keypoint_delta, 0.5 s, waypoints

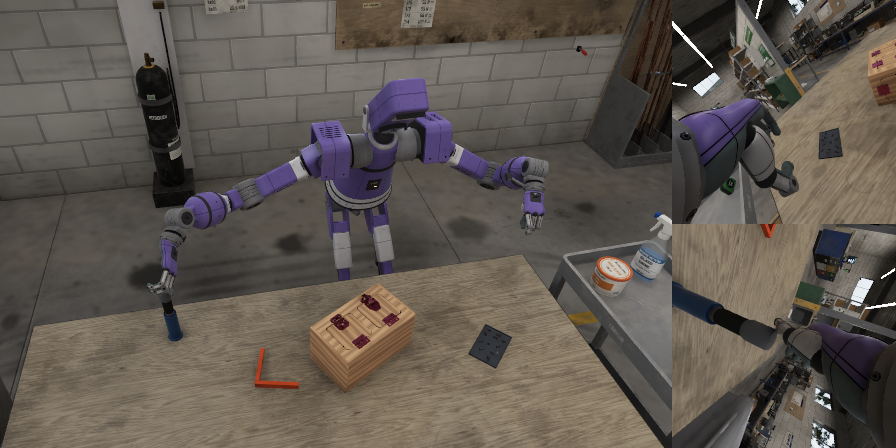R -527 1127 1041, -75 40 -53, 63 17 -76, 0, tips 64 96 80, 23 81 105, 5 84 111, -13 78 106. L 660 1090 1275, -5 94 -34, 15 34 93, 30, tips 16 -16 107, 16 -78 108, 6 -44 74, -10 -40 66. Base. Camera 1386, 2 64 77, 100 -3 0

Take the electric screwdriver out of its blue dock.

R500516499t500500500i499500500m500500500r500500500 L500500500t499501500i500500499m500500499r500500500 B500500500
